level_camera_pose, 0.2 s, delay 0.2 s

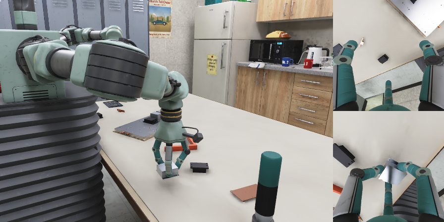R 15 362 672, 0 100 1, -92 0 -38, 38, tips 0 -20 145, 27 15 146, -26 15 146. L -265 212 1317, 0 100 0, 50 0 -87, 142, tips 0 82 147, 71 -41 147, -71 -41 147. Base. Camera 421, 0 27 96, 100 -1 0
R504590418500600501408500462038t500500500i500500500m500500500 L434553579500600500550500413142t500500500i500500500m500500500 B500500500

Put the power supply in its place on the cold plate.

R499587435500600501448500415023t500515492i475489489m524489489
